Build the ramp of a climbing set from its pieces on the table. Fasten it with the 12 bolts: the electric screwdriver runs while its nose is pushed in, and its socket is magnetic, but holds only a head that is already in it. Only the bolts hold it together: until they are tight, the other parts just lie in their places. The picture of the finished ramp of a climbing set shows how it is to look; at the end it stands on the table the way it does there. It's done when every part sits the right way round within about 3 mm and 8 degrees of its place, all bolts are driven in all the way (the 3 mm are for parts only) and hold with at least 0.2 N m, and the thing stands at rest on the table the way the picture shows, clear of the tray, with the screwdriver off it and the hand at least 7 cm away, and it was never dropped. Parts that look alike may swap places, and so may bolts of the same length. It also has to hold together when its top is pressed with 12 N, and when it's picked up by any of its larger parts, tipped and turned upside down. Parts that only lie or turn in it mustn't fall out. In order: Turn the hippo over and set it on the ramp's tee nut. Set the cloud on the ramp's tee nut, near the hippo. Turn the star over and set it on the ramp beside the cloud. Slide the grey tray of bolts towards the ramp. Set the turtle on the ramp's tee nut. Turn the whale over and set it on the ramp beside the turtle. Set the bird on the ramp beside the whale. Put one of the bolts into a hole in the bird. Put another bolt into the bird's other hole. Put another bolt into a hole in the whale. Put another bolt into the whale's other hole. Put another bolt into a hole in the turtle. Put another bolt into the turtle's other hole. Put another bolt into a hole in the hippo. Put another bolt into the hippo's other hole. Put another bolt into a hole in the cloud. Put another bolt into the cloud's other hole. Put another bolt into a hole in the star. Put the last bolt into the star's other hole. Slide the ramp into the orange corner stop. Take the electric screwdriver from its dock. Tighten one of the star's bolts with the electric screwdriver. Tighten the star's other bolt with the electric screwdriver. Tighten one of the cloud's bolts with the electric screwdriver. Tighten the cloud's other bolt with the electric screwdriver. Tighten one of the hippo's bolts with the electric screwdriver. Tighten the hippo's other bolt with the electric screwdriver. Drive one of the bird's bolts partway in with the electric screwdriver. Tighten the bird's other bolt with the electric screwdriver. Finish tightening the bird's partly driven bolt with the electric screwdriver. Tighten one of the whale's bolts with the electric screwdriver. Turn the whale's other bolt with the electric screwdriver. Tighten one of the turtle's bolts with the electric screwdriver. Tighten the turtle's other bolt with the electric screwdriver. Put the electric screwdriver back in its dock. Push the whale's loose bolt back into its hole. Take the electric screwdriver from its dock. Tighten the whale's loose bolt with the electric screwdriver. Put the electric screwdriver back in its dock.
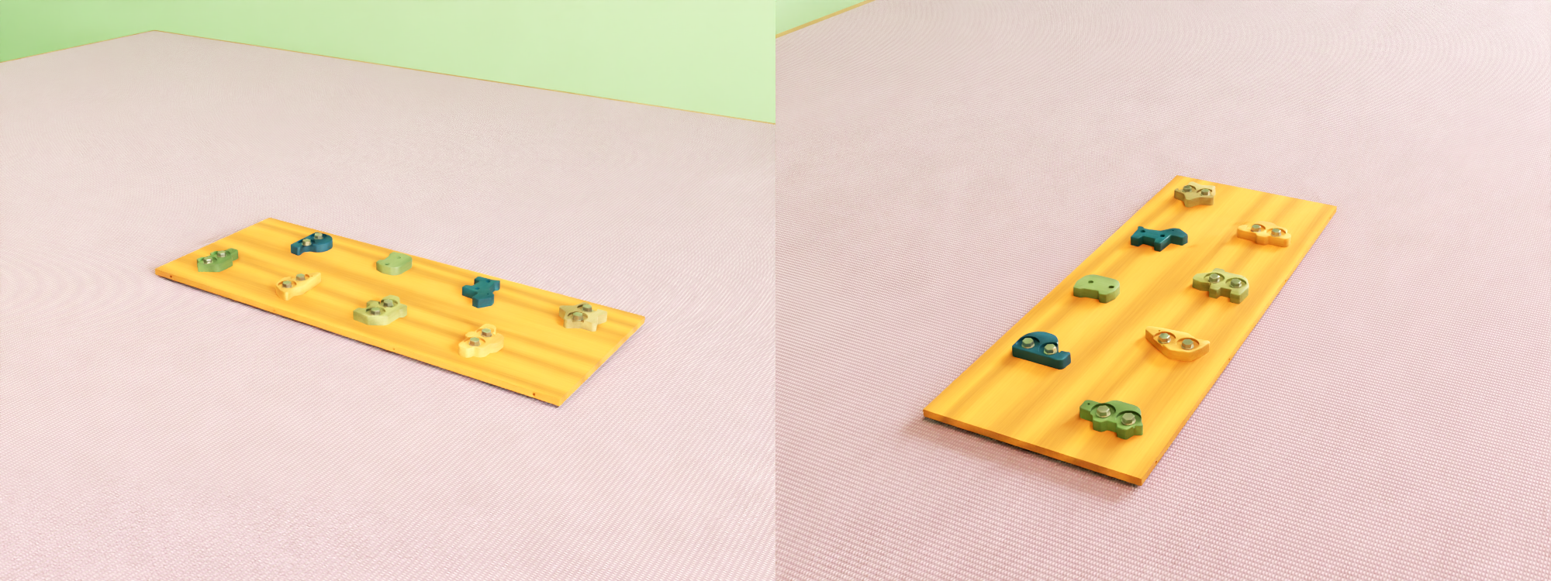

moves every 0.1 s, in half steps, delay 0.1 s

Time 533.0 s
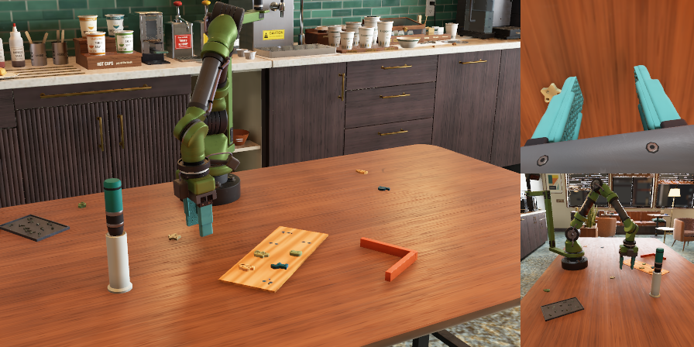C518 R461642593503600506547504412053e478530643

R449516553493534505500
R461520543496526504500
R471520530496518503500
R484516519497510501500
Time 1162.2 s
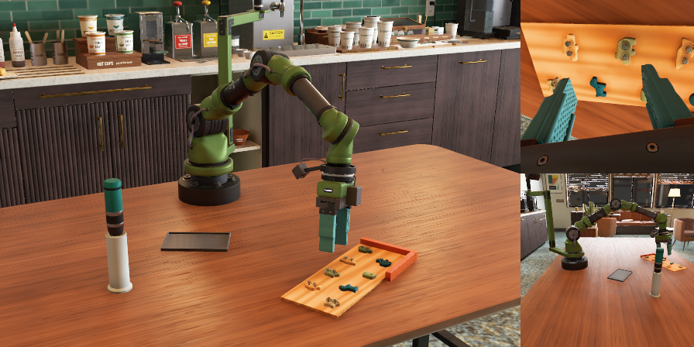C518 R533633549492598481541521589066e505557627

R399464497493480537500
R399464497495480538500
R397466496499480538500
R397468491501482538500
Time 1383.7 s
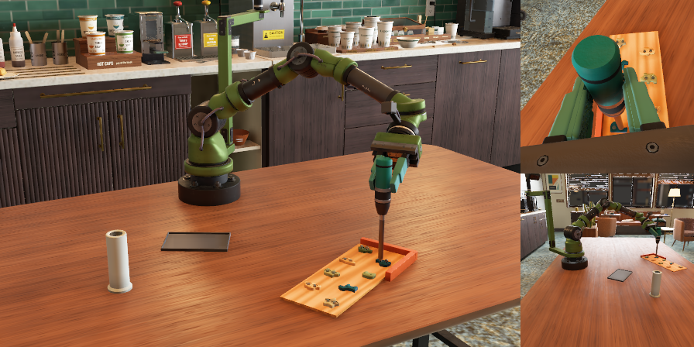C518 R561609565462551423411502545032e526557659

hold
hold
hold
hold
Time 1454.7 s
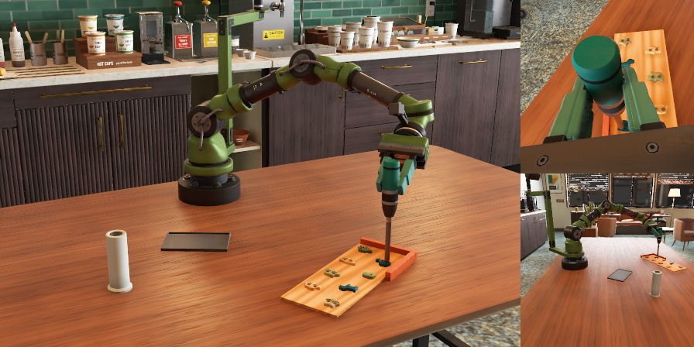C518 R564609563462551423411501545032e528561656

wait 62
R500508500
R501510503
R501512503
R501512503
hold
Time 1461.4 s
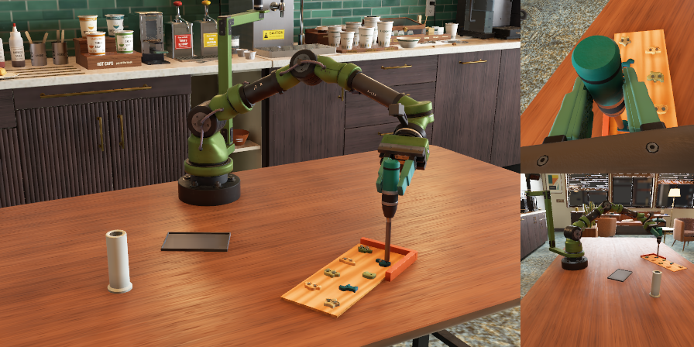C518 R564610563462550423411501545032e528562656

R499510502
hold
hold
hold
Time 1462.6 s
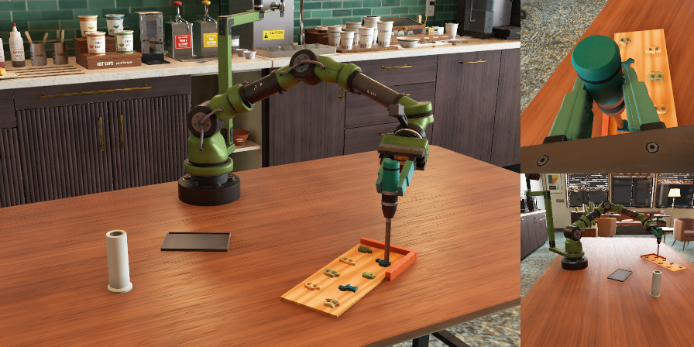C518 R564610564462551423411501545032e528561656

R500500500
R500500500
hold
hold
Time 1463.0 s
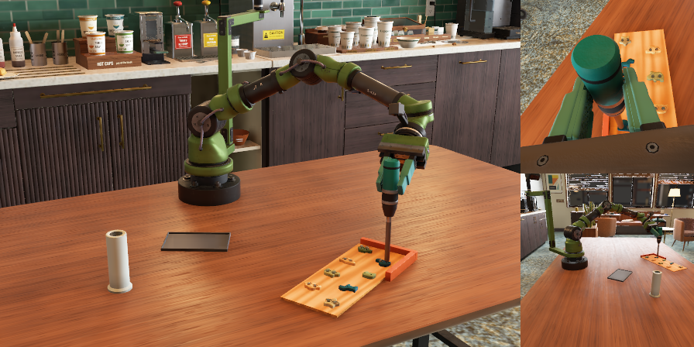C518 R564609564462551423411501545032e528561656

hold
hold
hold
hold
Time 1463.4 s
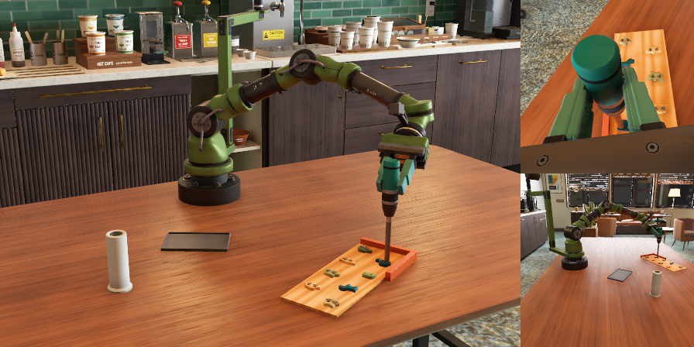C518 R564609563462551423411501545032e528561656

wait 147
R501504498502500501500
R500504496504500500500
hold
R497504496503500499500
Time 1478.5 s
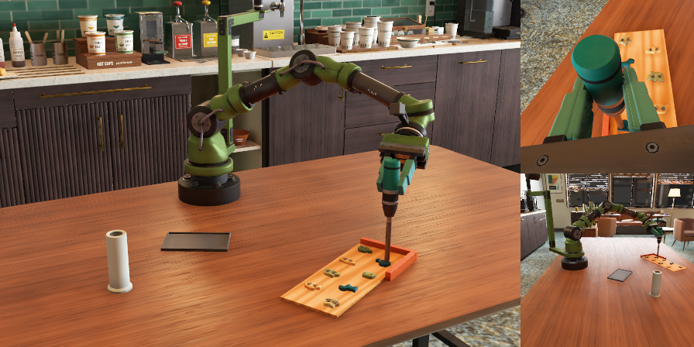C518 R564609563462552424411501545032e528561655

R497504496504500500500
R498504495505500498500
hold
hold
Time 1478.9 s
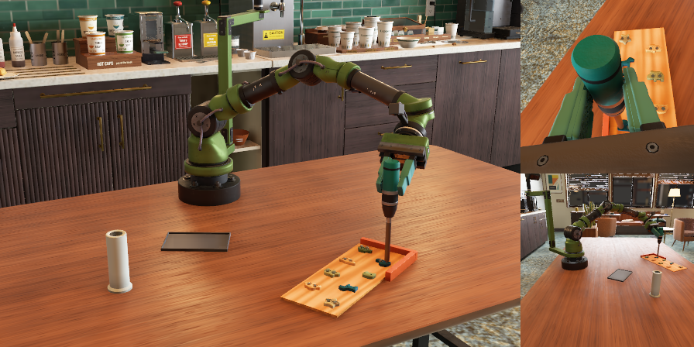C518 R564609562462554425411500545032e527561654

hold
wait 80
R499508502
R499510502
R499512502
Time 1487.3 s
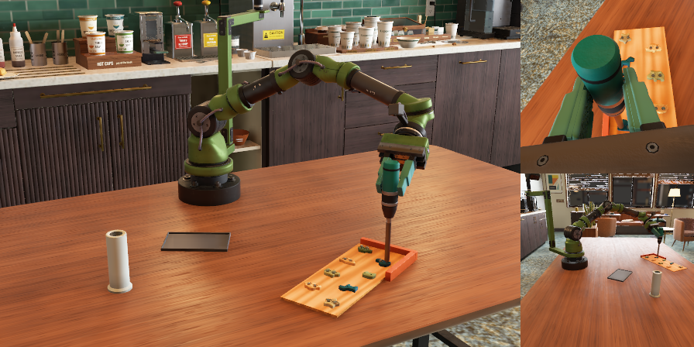C518 R564609562463554425411501545032e527561654

R499512502
hold
R500510500
hold
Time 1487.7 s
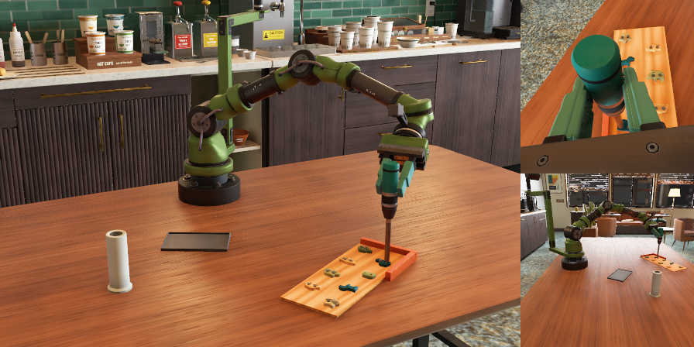C518 R564610562463554425411501545032e527561654

hold
hold
hold
R501510503
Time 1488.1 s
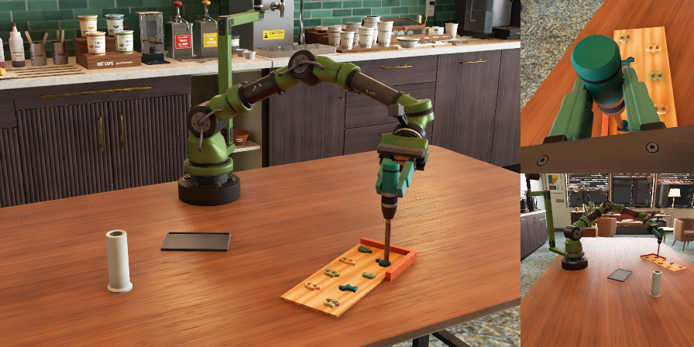C518 R564610562462554425411500545032e527561654

hold
hold
hold
hold
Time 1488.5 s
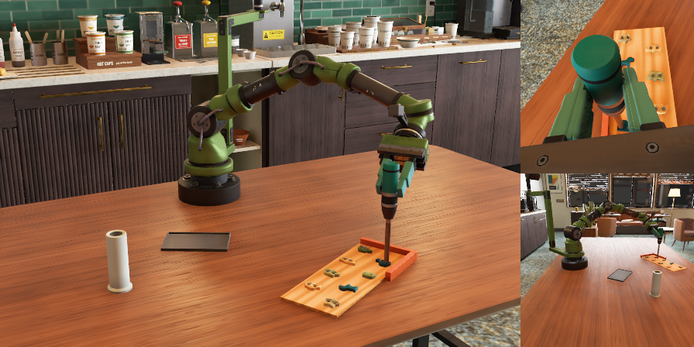C518 R564610562462554425411500545032e528562654

hold
hold
hold
hold
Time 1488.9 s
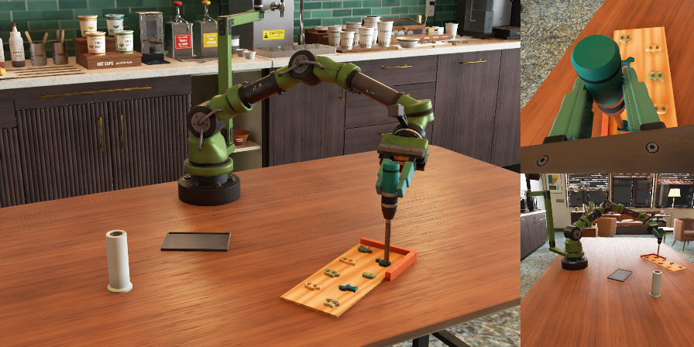C518 R564610562462554424411500545032e527561654

hold
hold
hold
R501504503
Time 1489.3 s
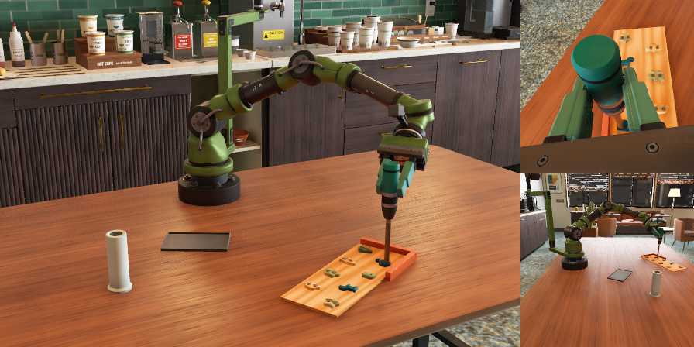C518 R564610562462554425411500545032e527561654

R502498501
hold
hold
hold
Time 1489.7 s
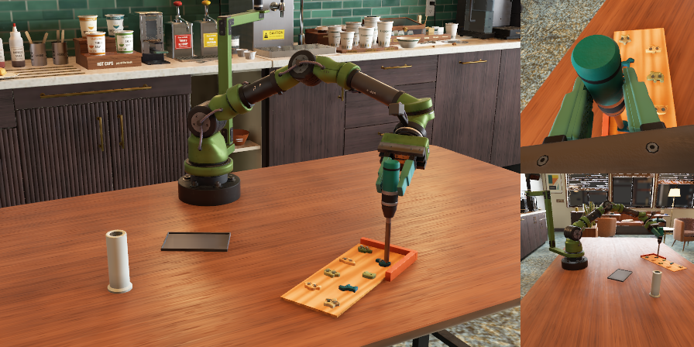C518 R564609562462554425411500545032e527561654

hold
hold
hold
hold
hold
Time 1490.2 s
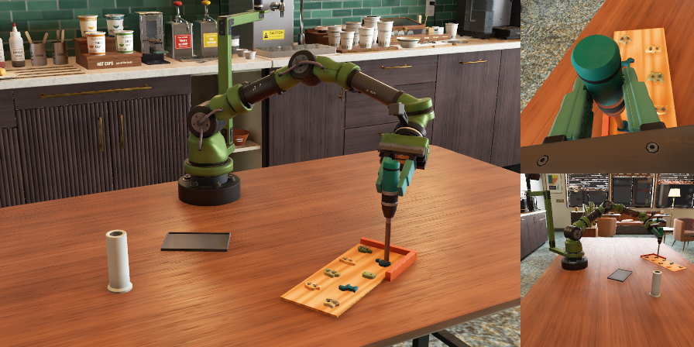C518 R564609562462554425411500545032e527561654

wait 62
R501502503
R502500501
R502498501
hold
hold
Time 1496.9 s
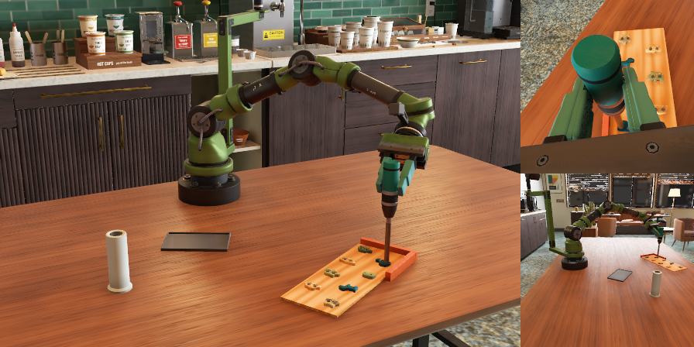C518 R564609562462554425411500545032e527562654

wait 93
R500498500
hold
R498498499
hold
R500496500
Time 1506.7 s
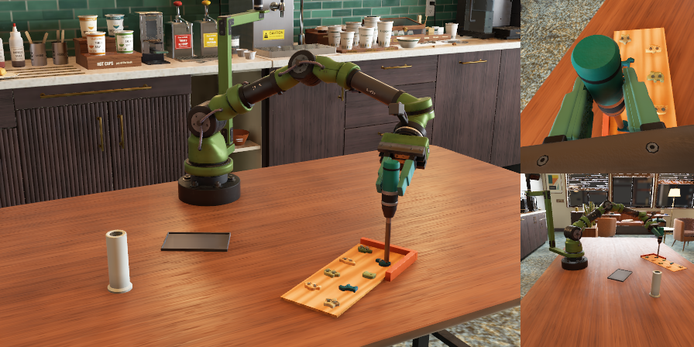C518 R564609562462554425411500545032e527561654

hold
hold
hold
hold
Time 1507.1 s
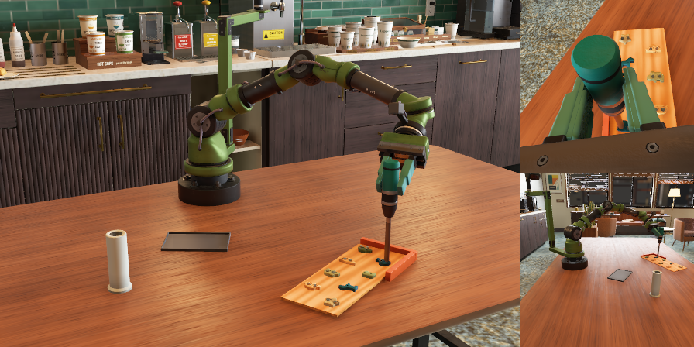C518 R564609562462554425411500545032e527561654

hold
hold
hold
hold
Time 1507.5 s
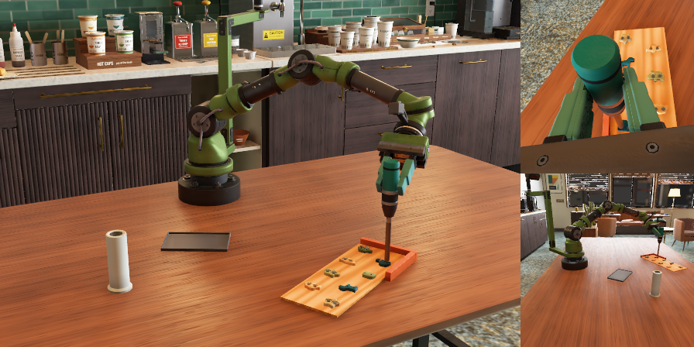C518 R564609562463555425411500545032e527561654

R500498500
hold
hold
hold
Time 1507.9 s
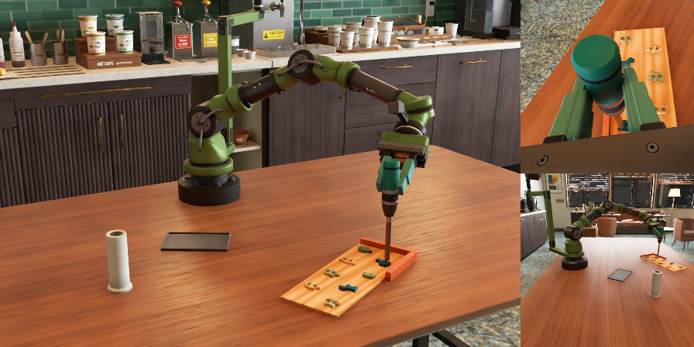C518 R564609562462555425411500545032e527561654

hold
hold
hold
hold
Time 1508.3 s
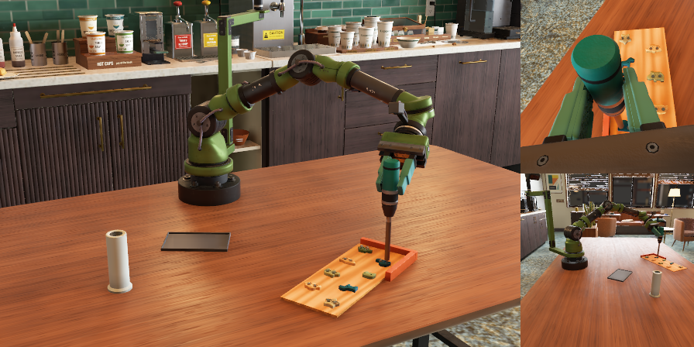C518 R564609562462555425411500545032e527561654

hold
hold
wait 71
R498500499
R497502496503500499500
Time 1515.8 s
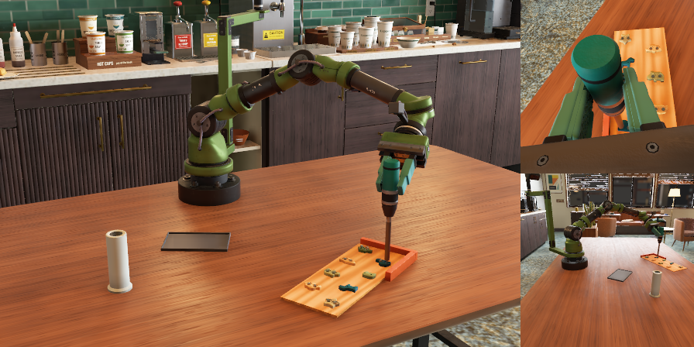C518 R564609562463555425411500545032e527561654

R494502490506500496500
R489504486508500493500
R486506479513500491500
R479508474517500488500
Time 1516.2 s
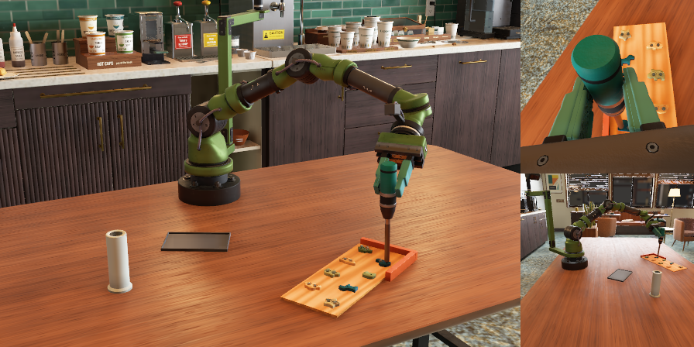C518 R562609559465560428411501545032e525560652

R477510471521500486500
R477512466523500485500
R478516464526500484500
R478516464526500484500
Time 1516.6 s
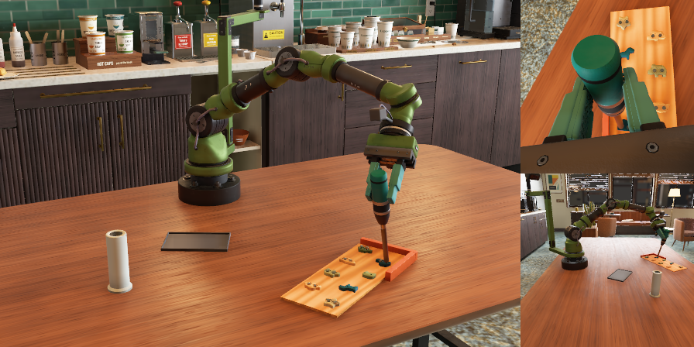C518 R557612551475578443411505546032e518558640

R478518467524500483500
R479522470524500483500
R482520473521500486500
R486518479515500487500
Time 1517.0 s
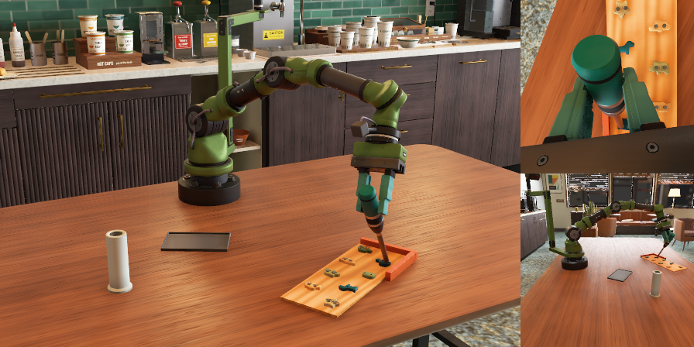C518 R552616545486590459412507547032e511562629

R491510487508500493500
R498500495
R501492498
R502486501496500503500
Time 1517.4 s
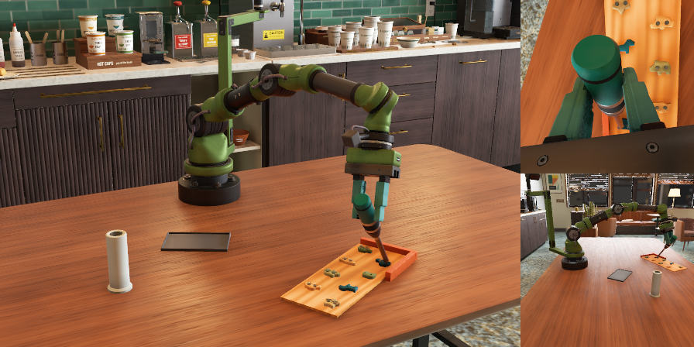C518 R551617543489592463412508547032e510564626

R502480505493500505500
R504478509490500506500
R504484506492500503500
R501492503
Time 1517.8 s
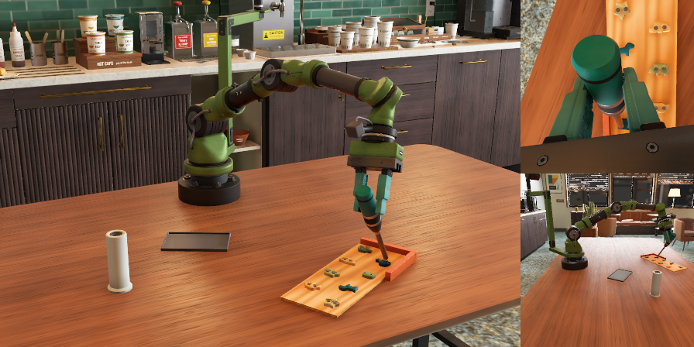C518 R552614544486590458412508547032e511562629

hold
hold
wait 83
R501494503499500502500
R505480521489500508500
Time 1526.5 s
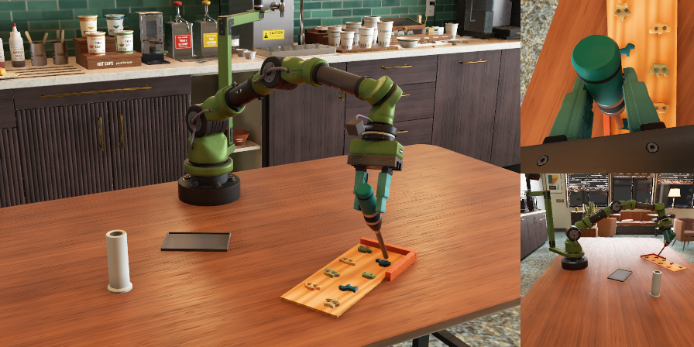C518 R552614545486589458412508547032e511561630

R510466543479500514500
R508466560476500517500
R505476567476500517500
R505484572476500517500
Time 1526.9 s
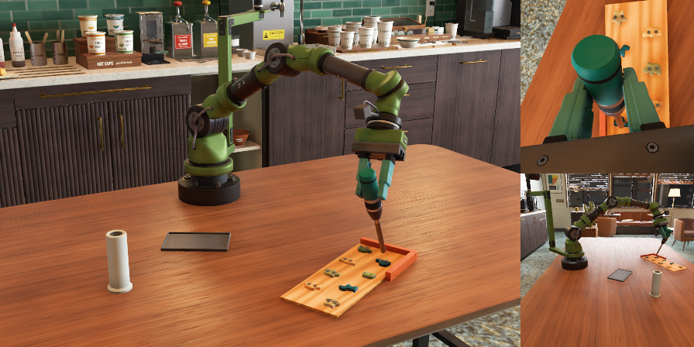C518 R553608554477580445411506546032e514550645

R504486573476502517500
R505490570476502517500
R506492568475500519500
R510496565475500519500
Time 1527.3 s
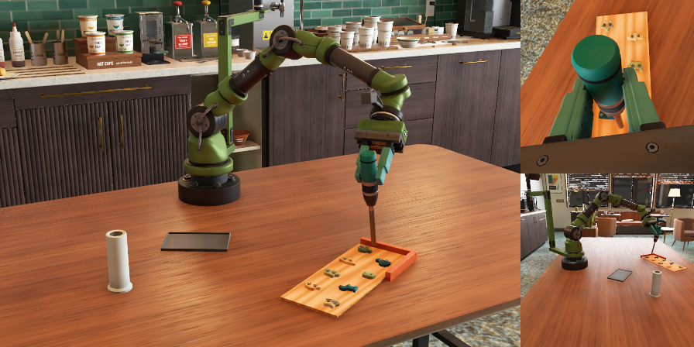C518 R555605570467565431411503545032e518546661

R512498557477502515500e525514557
R508500533487502509500
R504502511
R500504500
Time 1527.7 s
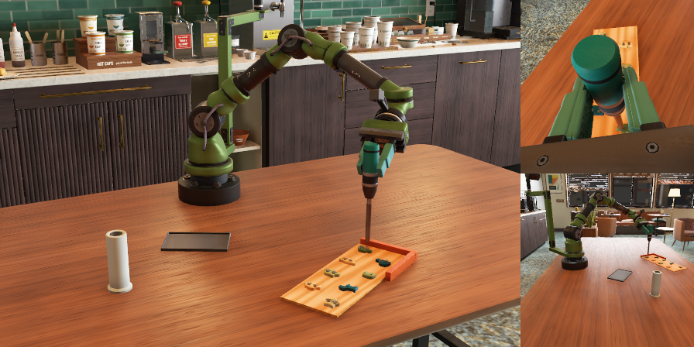C518 R556605579461551423411501545032e521547668

hold
hold
R500500500499500502500
hold
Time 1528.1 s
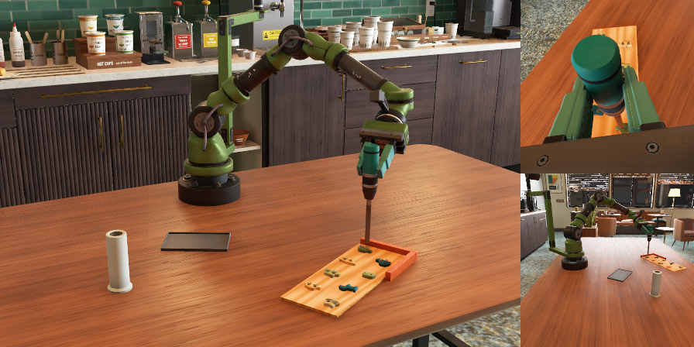C518 R556606579461552424411500545032e522548668

hold
hold
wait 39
R501504503
R501512503
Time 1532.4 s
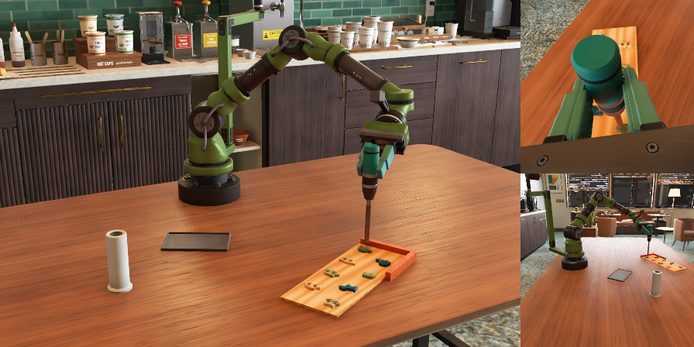C518 R556606580461551423411500545032e522548668

R503518504
R501516503
R498512504
R496512503
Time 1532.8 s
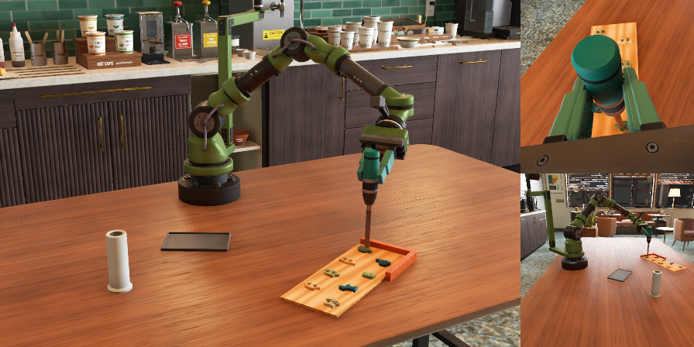C518 R557609580461551423411500545032e523549669

R497512501
hold
R499508502
R497508501
